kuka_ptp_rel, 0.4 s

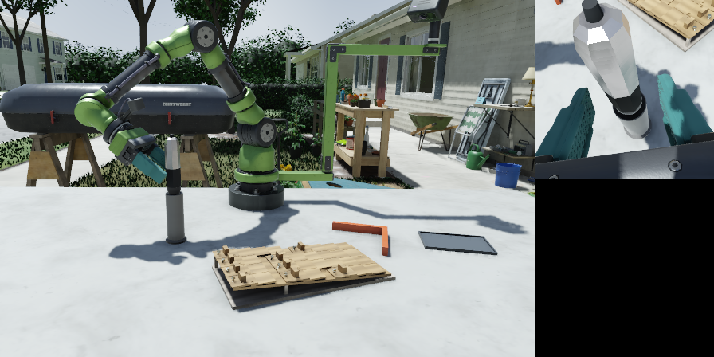R joints 47 32 -11 97 1 117 -7, 296 -198 161, 19 78 -60, 97 -24 0, 60. Camera 1157 4 359, -97 2 -24, 2 100 1

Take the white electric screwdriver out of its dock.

PTP_REL {A1 -0.89, A2 -0.19, A3 -0.15, A4 1.51, A5 1.48, A6 -1.85, A7 0.61}
GRIP(19.6)
